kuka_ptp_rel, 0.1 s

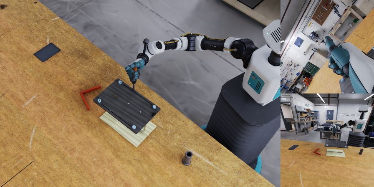R joints 26 57 99 117 -34 42, 586 -324 365, 28 96 8, 96 -29 4, 0, tips 58 99 78, 22 32 65, 5 28 62, -11 29 65, -28 37 70. Torso joints 287. Base. Camera 1193 520 1703, -35 -47 -81, -84 54 5

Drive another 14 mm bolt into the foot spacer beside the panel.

PTP_REL {A1 0.72, A2 0.07, A3 0.24, A4 -1.04, A5 -0.26, A6 1.46}
